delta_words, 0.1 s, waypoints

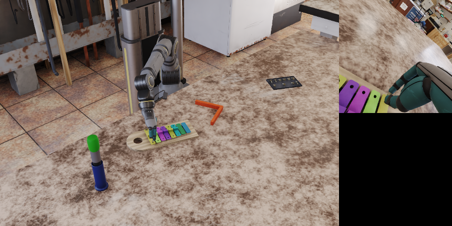R -89 921 1139, 4 100 0, 9 -1 -100, 0, tips 12 29 104, 13 47 105, 5 36 60. Base. Camera 967, -2 58 82, 100 3 0

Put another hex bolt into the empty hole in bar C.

R down 3 ccw 1t500503500i501498500m500500501 B500500500
